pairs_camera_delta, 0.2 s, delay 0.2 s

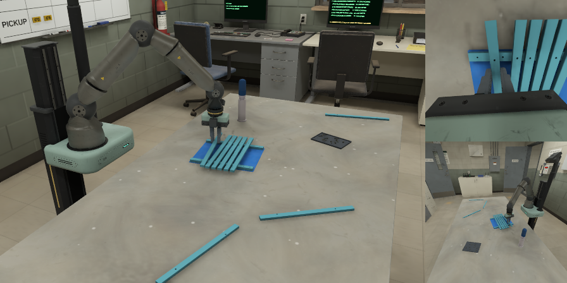R 14 -7 1654, 2 90 44, 97 9 -24, 17. Base. Camera 725, -2 -91 -42

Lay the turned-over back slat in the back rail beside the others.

position x=+0 y=+6 z=+3 rotation rx=-0.1 ry=+0.3 rz=-0.1 grip=-6
